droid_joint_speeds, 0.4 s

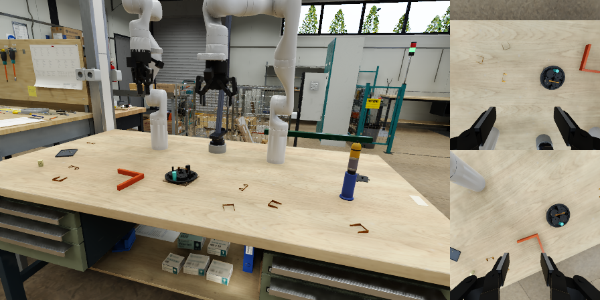R joints 13 5 -9 94 1 82 130, 380 -207 350, -1 0 -100, 48 88 -1, 50. L joints 8 20 -30 83 10 80 142, 444 121 318, 0 0 -100, 0 -100 0, 85. Camera 1278 377 410, -93 -24 -29, -26 96 3

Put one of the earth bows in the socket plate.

[-0.10, 0.09, 0.14, 0.11, 0.00, -0.21, -0.45, 0.41, 0.00, 0.00, 0.00, 0.00, 0.00, 0.00, 0.00, 0.00]
